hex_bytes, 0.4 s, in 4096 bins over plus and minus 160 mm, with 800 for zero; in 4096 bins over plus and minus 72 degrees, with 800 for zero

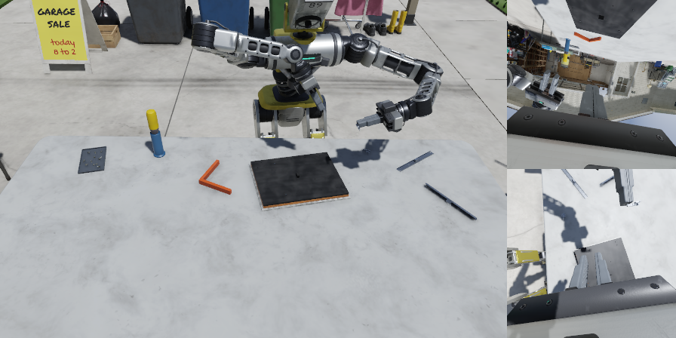R 239 726 1158, 52 83 -22, 8 -30 -95, 15. L 365 735 1065, -96 24 -13, 14 0 -99, 0. Base. Camera 978, 0 66 75, 100 0 0

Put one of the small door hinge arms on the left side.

8529658368E69C4B66DDE6D27A18037F46BE80AFFF800800800
